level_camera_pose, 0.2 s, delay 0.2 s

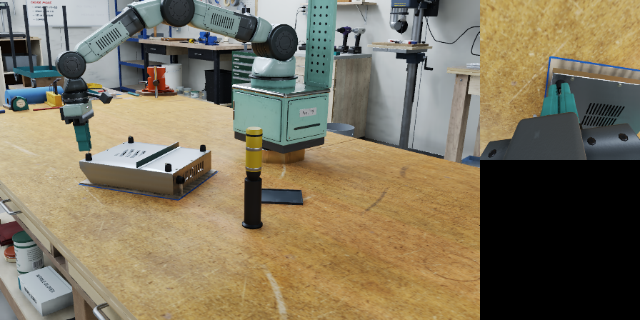R -427 348 1274, 9 100 0, 1 0 100, 6. Camera 1217, 0 29 96, 100 -1 0
R393587568509600500501500600006

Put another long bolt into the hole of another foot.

R393589569509600500501500600000
